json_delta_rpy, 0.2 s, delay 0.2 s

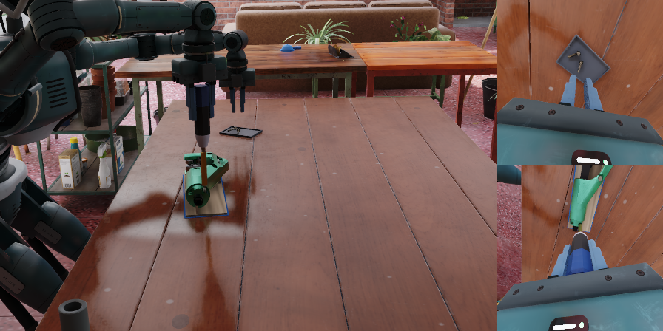R 487 -198 228, -1 -1 -100, 84 54 -1, 31. L 538 389 84, 0 0 -100, 100 3 0, 16. Base. Camera 631 -1541 591, -3 94 -34, 100 2 -2

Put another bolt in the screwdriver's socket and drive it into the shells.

{"right": {"position": {"x": 1.4, "y": -2.9, "z": 0.6}, "grip": 0.00}}
